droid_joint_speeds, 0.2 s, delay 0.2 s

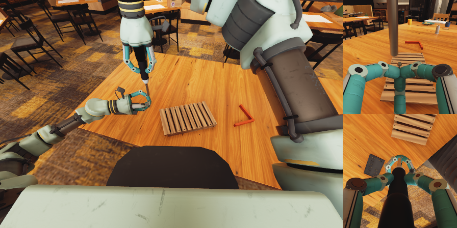R joints 111 -6 -83 67 -117 126 34, 475 111 360, 1 2 -100, -100 4 -1, 22, tips 0 -20 146, 14 8 146, -18 11 146. L joints 33 56 -49 112 -52 32 -146, 470 110 187, 31 -95 -9, -81 -31 50, 0, tips 0 7 132, 7 -4 133, -7 -4 133. Torso joints 333. Base. Camera 99 4 598, 58 1 -81, 2 -100 0

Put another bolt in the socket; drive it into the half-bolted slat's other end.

[0.00, 0.00, 0.00, 0.00, 0.00, 0.00, 0.00, 0.95, 0.000, 0.000, 0.000, 0.000, 0.000, 0.000, 0.000, 0.000, 0.000, 0.09, 0.02, 0.00, -0.01, -0.01, 0.03, 0.07, 1.00, 0.000, 0.000, 0.000, 0.000, 0.000, 0.000, 0.000, 0.000, 0.000, 0.000, 0.000, 0.000, 0.00]
